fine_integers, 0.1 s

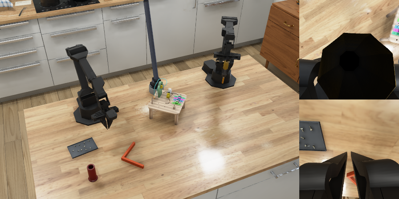R 311 -425 88, 20 1 -98, -21 98 -3, 7. L 302 310 269, 18 -12 -98, -56 -83 0, 28. Camera 1589 -671 1310, -73 28 -63, 37 93 -1
31131,-42481,8773,-3185,29224,-101,726,30185,31030,26892,29321,-8890,3225,2756

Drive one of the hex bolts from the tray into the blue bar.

30932,-46679,7458,-2275,30016,-224,784,30185,31033,26886,29310,-8881,3226,2257
